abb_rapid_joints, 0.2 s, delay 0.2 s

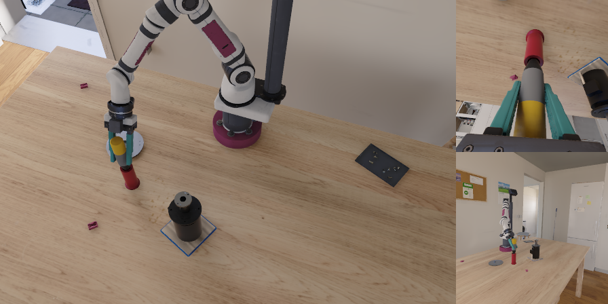R joints 51 20 120 41 38 -111, 332 -241 152, 50 7 -87, -14 99 0, 37. Camera 844 283 1118, -54 -20 -82, -34 94 -1
MoveAbsJ [50.6,20.5,120.4,41.4,38.4,-111.2], vmax, fine, tool0;
g_MoveTo 37.5;

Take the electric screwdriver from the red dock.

MoveAbsJ [50.7,11.9,114.5,25.1,50.7,-98.3], vmax, fine, tool0;
g_MoveTo 0.0;
